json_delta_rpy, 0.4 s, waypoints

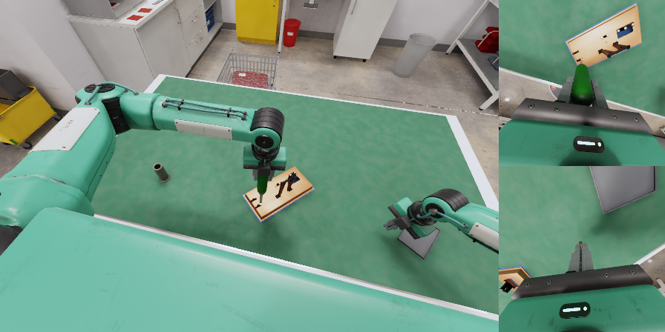R 468 -396 74, 5 12 -99, -75 -65 -12, 2. L 460 54 241, 3 0 -100, 17 -98 1, 33. Base. Camera 126 15 773, 56 14 -82, 23 -97 0

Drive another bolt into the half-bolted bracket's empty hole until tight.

{"right": {"position": {"x": -1.1, "y": 60.7, "z": 10.6}, "rotation": {"roll": 2.6, "pitch": -7.8, "yaw": 27.7}, "grip": 0.00}, "left": {"position": {"x": 14.2, "y": 3.0, "z": 34.4}, "rotation": {"roll": -6.5, "pitch": 3.6, "yaw": -3.0}, "grip": 0.21}, "base": {"forward": 0.0, "left": 0.3, "turn_left": 0.0}}
